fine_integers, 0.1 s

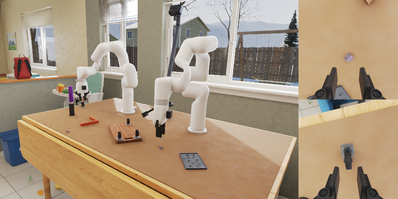R 231 -745 89, 0 0 -100, -98 20 0, 32. L 446 306 97, 0 0 -100, -96 -28 0, 40. Camera 1305 929 500, -76 -62 -21, -64 77 2
23140,-74511,8929,-19805,24367,-12,3203,44621,30580,9655,-25154,18790,-75,3964

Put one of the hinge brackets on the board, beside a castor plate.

23142,-74509,8933,-19806,24366,-11,3204,44619,30584,9658,-25397,18459,-75,3464
